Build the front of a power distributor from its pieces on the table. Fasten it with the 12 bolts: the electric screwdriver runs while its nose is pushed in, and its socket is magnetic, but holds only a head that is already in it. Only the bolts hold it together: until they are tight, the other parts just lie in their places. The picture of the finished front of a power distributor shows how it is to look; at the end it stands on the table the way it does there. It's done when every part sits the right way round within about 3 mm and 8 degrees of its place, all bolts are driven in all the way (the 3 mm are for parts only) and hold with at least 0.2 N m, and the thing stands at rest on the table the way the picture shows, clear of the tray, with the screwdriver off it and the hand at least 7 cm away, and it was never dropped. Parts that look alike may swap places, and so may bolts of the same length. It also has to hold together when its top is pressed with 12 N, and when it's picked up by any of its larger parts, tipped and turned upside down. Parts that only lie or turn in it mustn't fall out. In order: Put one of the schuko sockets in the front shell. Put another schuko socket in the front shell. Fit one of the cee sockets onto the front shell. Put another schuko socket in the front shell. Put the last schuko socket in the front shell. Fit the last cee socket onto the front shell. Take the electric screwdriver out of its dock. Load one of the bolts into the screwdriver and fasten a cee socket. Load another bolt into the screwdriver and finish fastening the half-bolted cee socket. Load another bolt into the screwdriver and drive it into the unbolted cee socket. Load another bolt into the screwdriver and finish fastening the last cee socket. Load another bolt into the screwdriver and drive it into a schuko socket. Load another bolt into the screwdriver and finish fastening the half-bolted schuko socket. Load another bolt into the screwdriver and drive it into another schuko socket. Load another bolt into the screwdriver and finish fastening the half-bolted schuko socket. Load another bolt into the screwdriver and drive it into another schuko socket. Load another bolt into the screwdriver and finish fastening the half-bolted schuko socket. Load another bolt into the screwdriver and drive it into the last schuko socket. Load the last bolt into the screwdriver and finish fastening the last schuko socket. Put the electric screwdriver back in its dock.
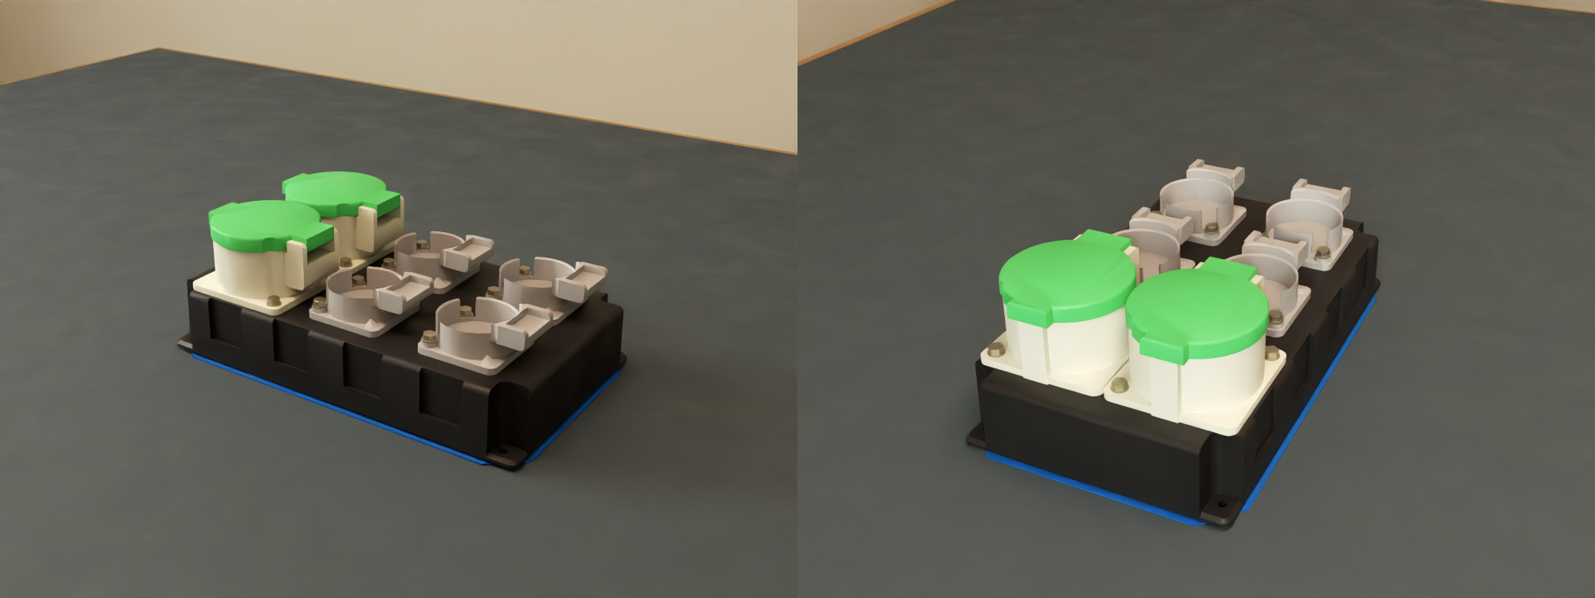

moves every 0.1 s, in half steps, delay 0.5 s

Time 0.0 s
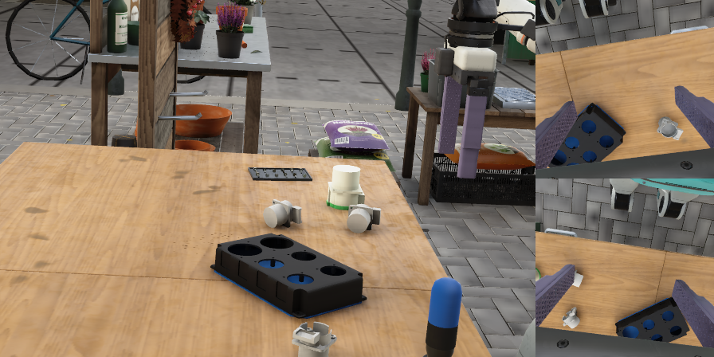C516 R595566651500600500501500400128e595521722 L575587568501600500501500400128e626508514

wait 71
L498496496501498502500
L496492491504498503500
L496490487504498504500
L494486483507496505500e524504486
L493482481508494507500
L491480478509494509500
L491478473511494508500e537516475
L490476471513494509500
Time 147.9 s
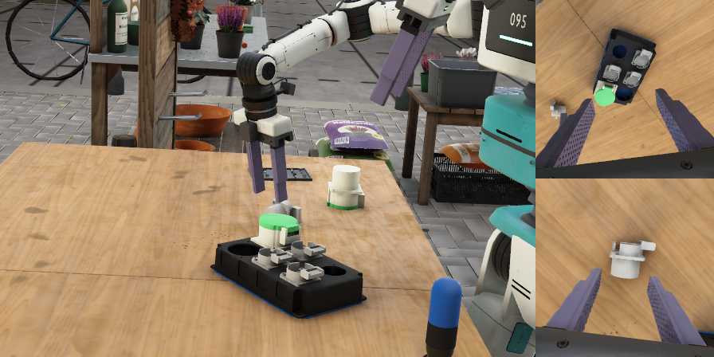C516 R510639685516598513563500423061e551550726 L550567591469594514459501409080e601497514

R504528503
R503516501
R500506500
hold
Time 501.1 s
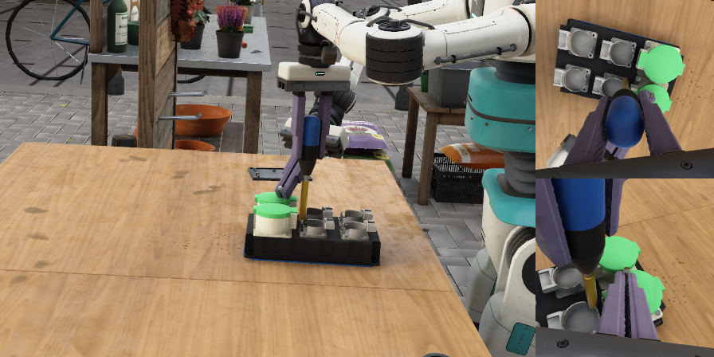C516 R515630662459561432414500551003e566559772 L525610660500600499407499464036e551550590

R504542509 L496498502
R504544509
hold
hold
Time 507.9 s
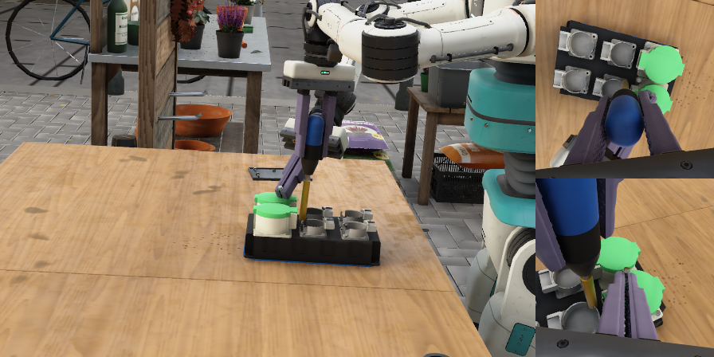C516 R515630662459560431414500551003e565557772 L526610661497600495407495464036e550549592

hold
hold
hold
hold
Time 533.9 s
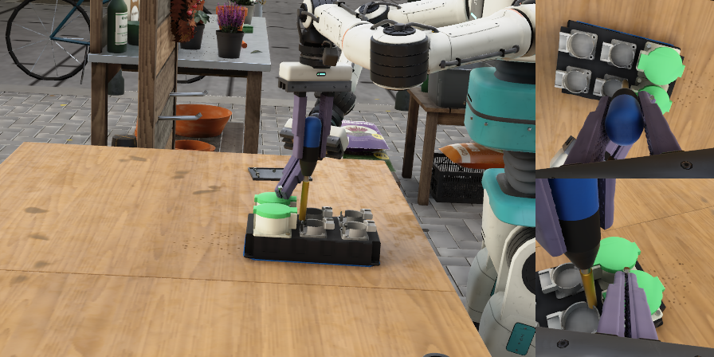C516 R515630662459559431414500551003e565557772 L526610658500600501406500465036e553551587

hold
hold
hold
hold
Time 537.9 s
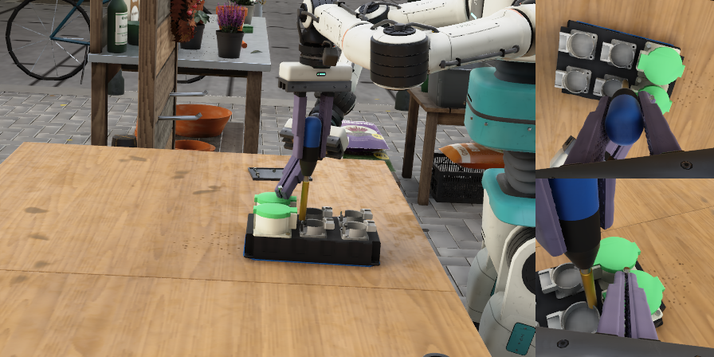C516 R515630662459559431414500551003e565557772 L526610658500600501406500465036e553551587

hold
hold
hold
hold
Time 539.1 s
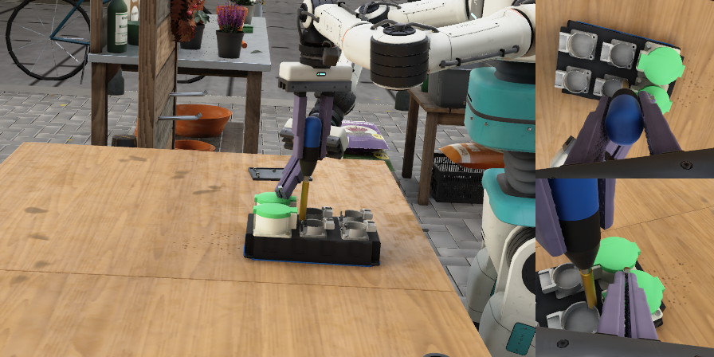C516 R515630662459559431414500551003e565557772 L526610658499600501406500465036e553551587

hold
hold
hold
hold
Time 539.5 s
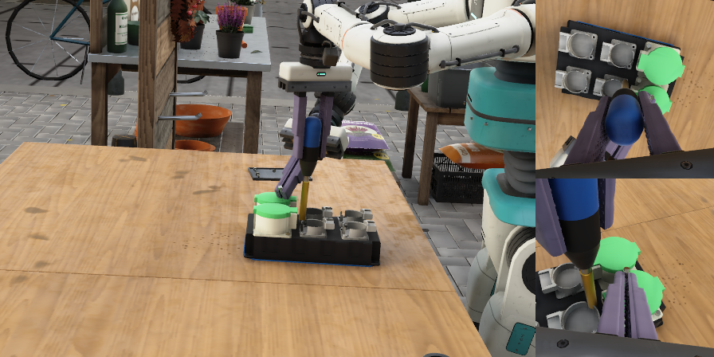C516 R515630662459559431414500551003e565557772 L526610658500600501406500465036e553551587

hold
hold
hold
hold
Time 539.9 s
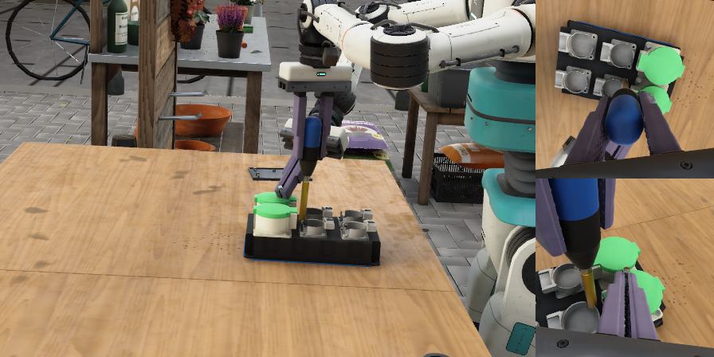C516 R515630662459559431414500551003e565557772 L526610658500600501406500465036e553551587

hold
hold
hold
hold
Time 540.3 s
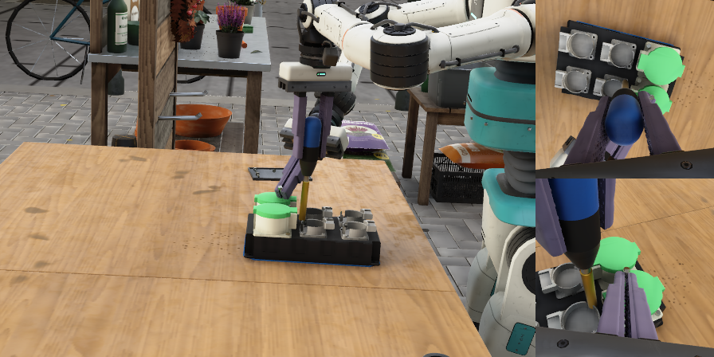C516 R515630662459559431414500551003e565557772 L526610658500600501406500465036e553551587

hold
hold
hold
hold
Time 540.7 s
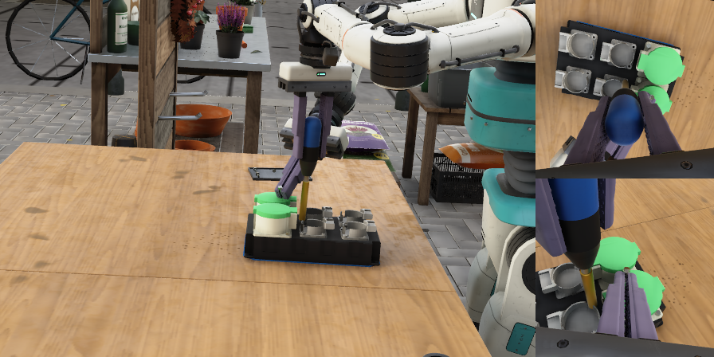C516 R515630662459559431414500551003e565557772 L526610658500600501406500465036e553551587

hold
L498484501
L499486503499500498500
L497490504496500497500
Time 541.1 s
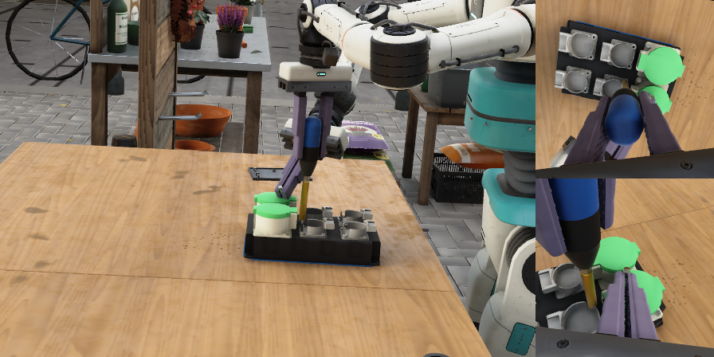C516 R515630662459559431414500551003e565557772 L526610658500600501406500465036e553551587

L496492506494500496500
L495494507493500495500
L495496507493500495500
L495498507493500495500
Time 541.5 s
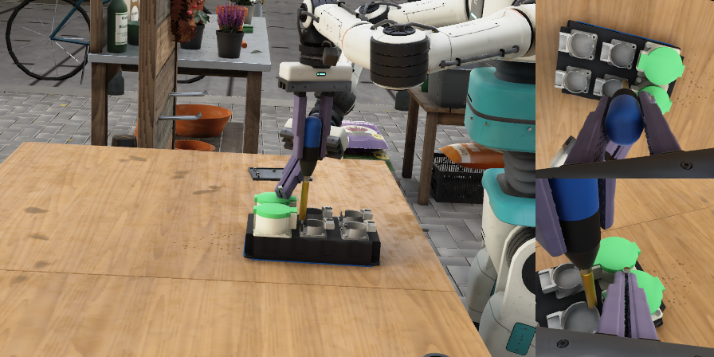C516 R515630662459559431414500551003e565557772 L526610658500600501406500465036e553551587

L495498507493500495500
hold
hold
hold
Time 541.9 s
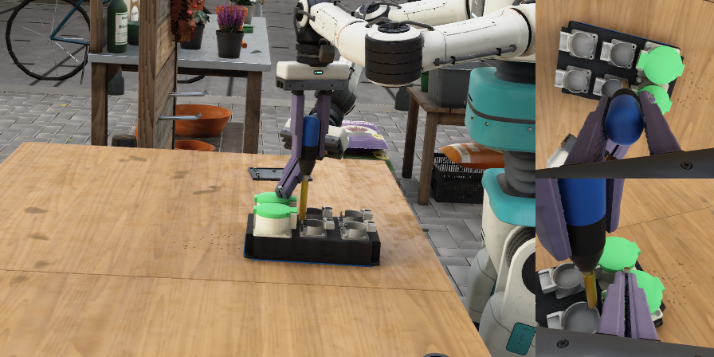C516 R515630662459559431414500551003e565557772 L525610660501600498407501464036e551550591

hold
hold
hold
hold
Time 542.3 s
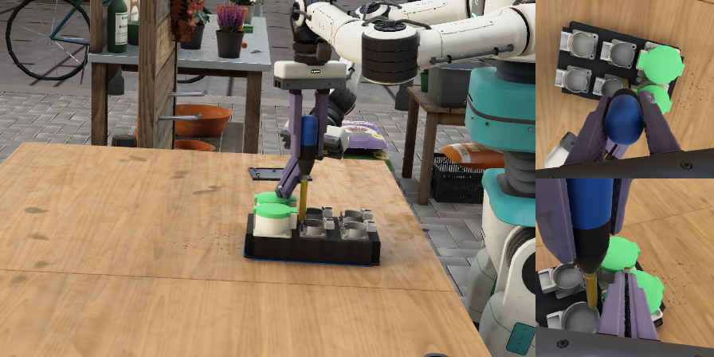C516 R515630662459559431414500551003e565557772 L525610660503600496407501464036e550550593

hold
L497500504
L497506504
L497514504
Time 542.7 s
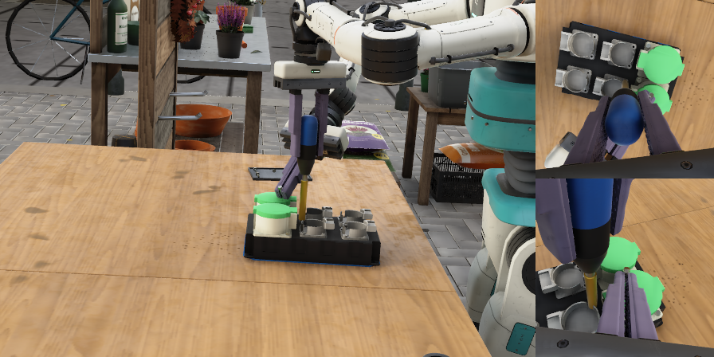C516 R515630662459559431414500551003e565557772 L525610660503600496407501464036e550550593

L497522504
L497528504
hold
hold
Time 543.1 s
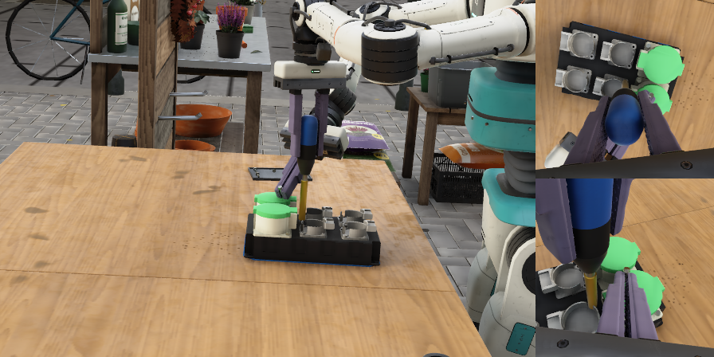C516 R515630662459559431414500551003e565557772 L525610660503600496407501464036e550550593

hold
hold
L499522503e500518509
L498524501
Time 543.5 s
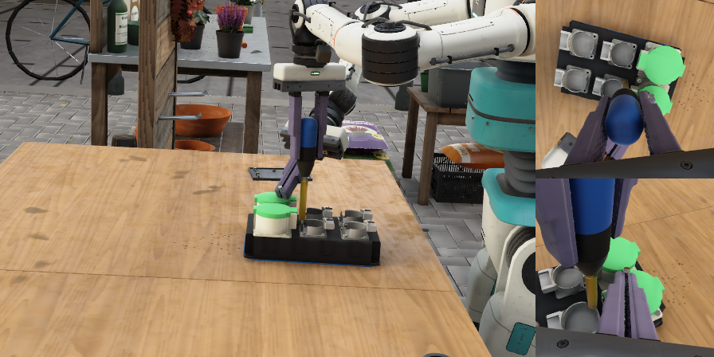C516 R515630662459559431414499551003e565557772 L524611660503600495407501463036e549551594

hold
L496522502
hold
hold
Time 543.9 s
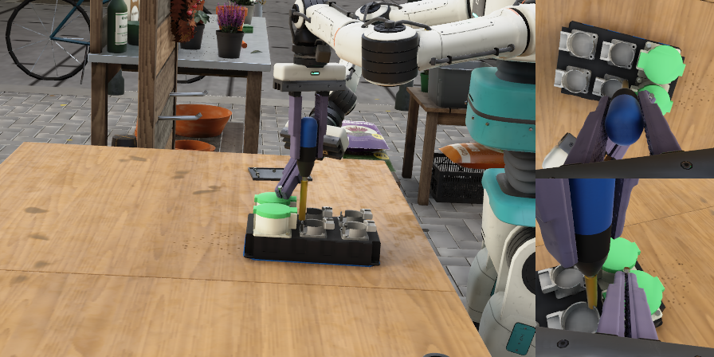C516 R515630662459559431414499551003e565557772 L525611661503600495407501464036e549551594

hold
hold
L499522503
hold
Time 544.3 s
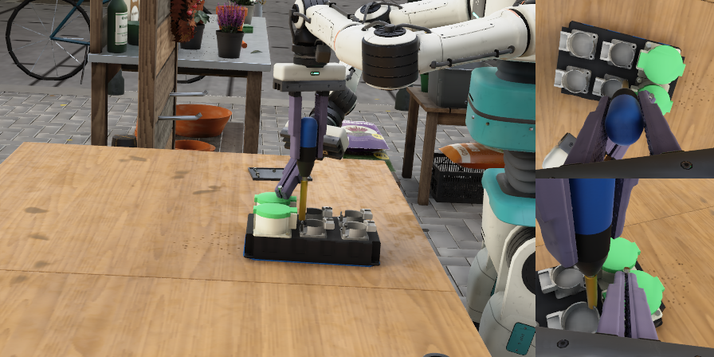C516 R515630662459559431414499551003e565557772 L525611660503600495407501464036e550552594

hold
hold
hold
hold
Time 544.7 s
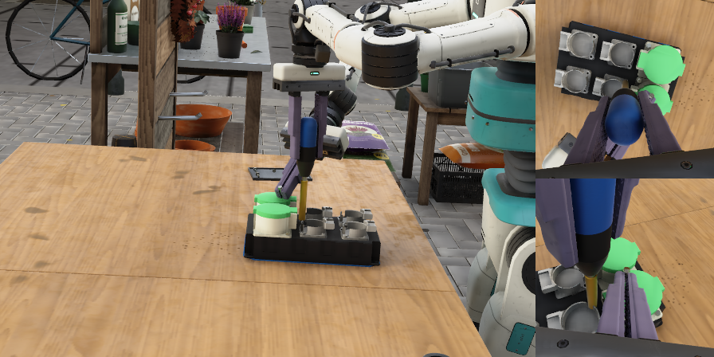C516 R515630662459559431414499551003e565557772 L524611661503600495407501464036e550552594

hold
hold
hold
hold
hold
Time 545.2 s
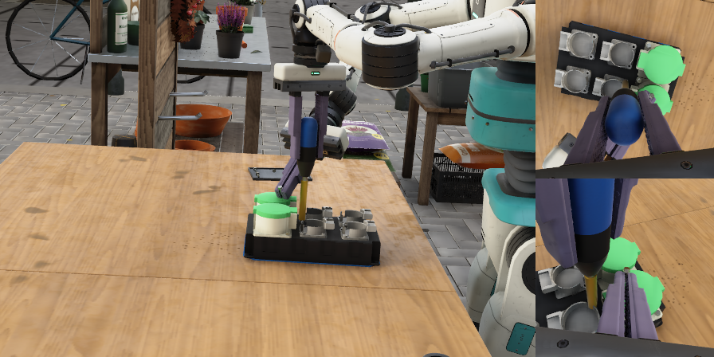C516 R515630662459559431414499551003e565557772 L525611661503600495407501464036e550552594

hold
hold
hold
R506544508
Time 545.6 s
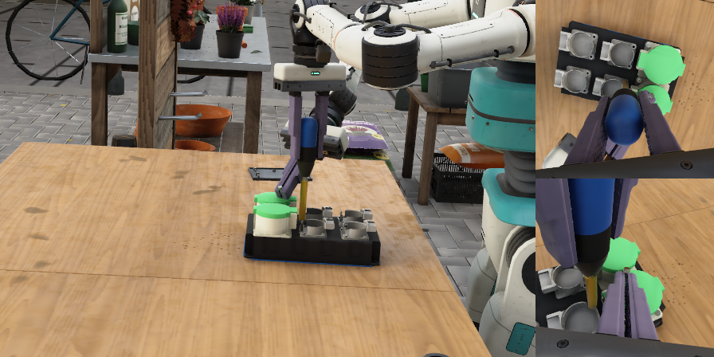C516 R515630662459559431414499551003e565557772 L525611661503600495407501464036e550552594

hold
hold
hold
hold
hold
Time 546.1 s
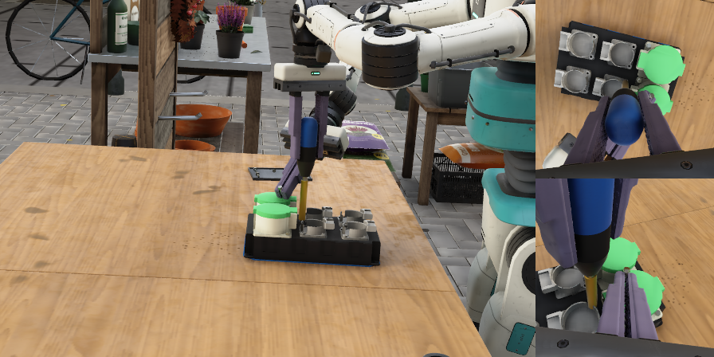C516 R515630662459559431414499551003e565557772 L525611661503600495407501464036e550552594

hold
hold
hold
hold
hold
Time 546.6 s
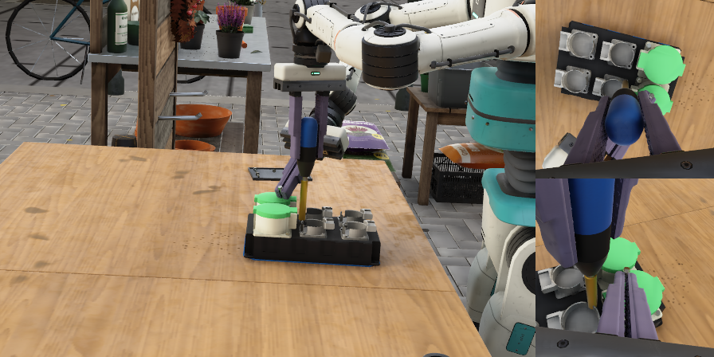C516 R515630662459559431414499551003e565557772 L525611660503600495407501464036e550552594

hold
hold
hold
hold
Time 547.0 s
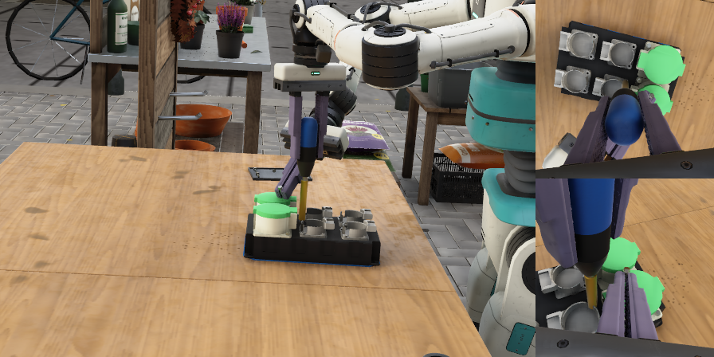C516 R515630662459559431414499551003e565557772 L525611661503600495407501464036e550552594

hold
hold
hold
hold
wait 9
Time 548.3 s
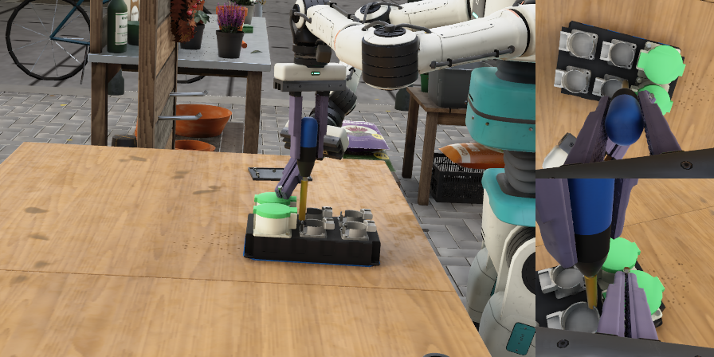C516 R515630662459559431414499551003e565557772 L525611661503600495407501464036e550552594

hold
hold
hold
hold
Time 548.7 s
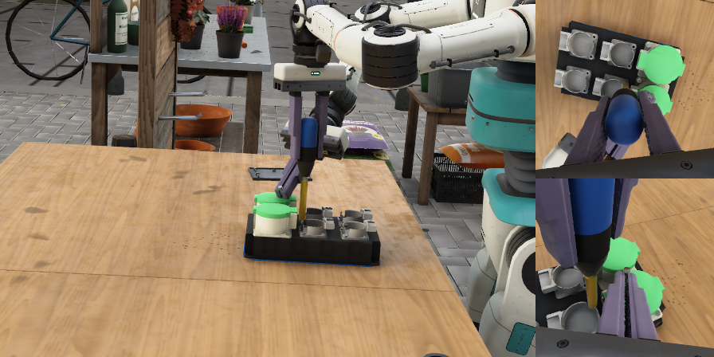C516 R515630662459559431414499551003e565557772 L525611661503600495407501464036e550552594

hold
hold
hold
hold
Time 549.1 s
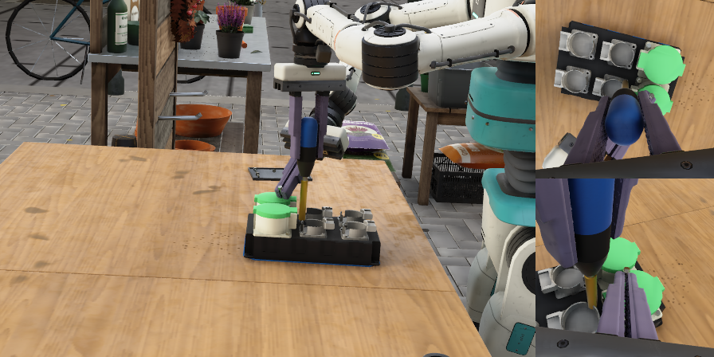C516 R515630662459559431414499551003e565557772 L525611661503600495407501464036e550552594

hold
hold
hold
hold
hold
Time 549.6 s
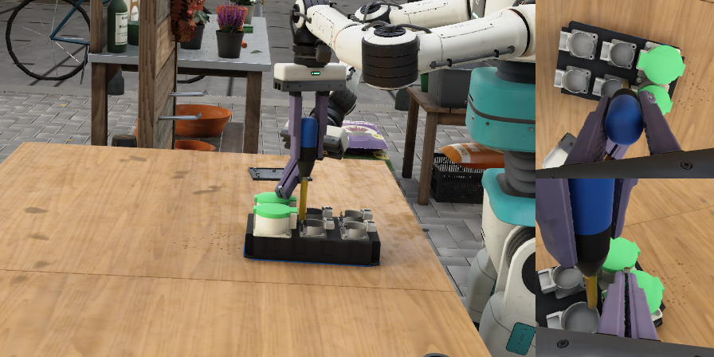C516 R515630662459559431414499551003e565557772 L525611661503600495407501464036e550552594

hold
hold
hold
hold
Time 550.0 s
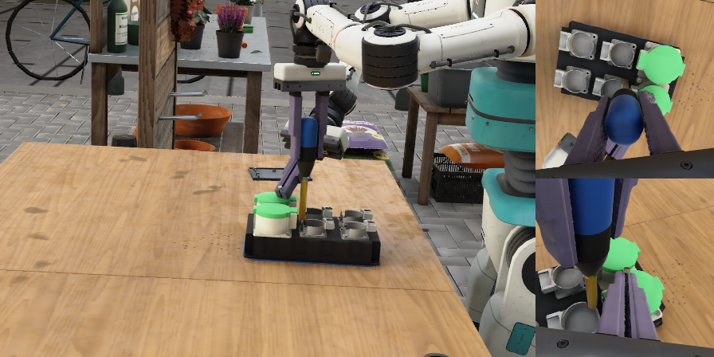C516 R515630662459559431414499551003e565557772 L525611661503600495407501464036e550552594

hold
hold
hold
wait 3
L496522502496496497500
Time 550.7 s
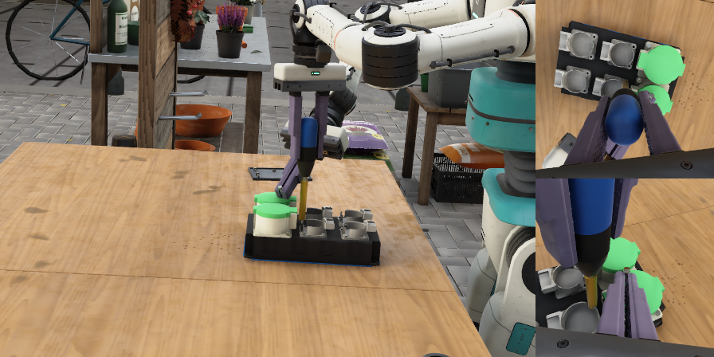C516 R515630662459559431414499551003e565557772 L525611661503600495407501464036e550552594

L496522502496492497500
L498522501496488497500
R506546508 L498524501496486497500
L498522501498484496500
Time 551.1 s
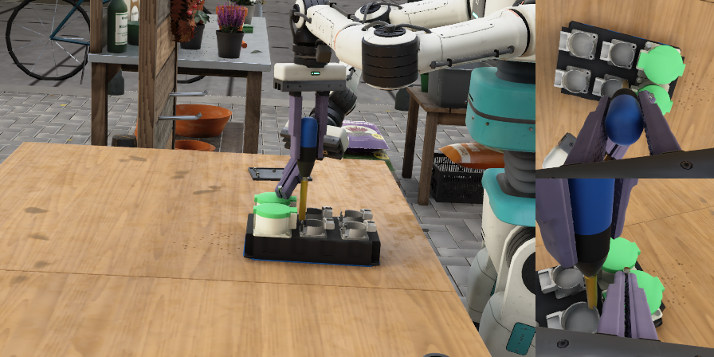C516 R515630662459559431414499551003e565557772 L525611661503600495407501464036e550552594

L498522501498482496500
L499524503496480497500
L499522503496480497500
L498522501498482496500
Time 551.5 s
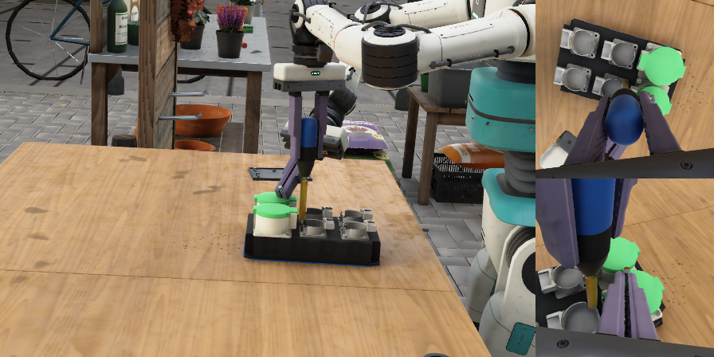C516 R515630662458559431414499551003e565557772 L525611661503600495409501460036e550552594

L498524501498482496500
L499524503498480496500
L499522503498480496500
L499522503498482496500
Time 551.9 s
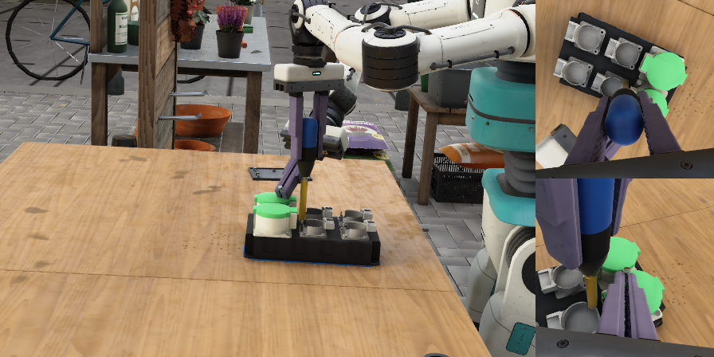C516 R515630662458559431414499551003e565558772 L525611660504600496415501448036e550553594

L499522503498482496500
L499524503498478496500
L499524503498480496500
L499524503498488496500
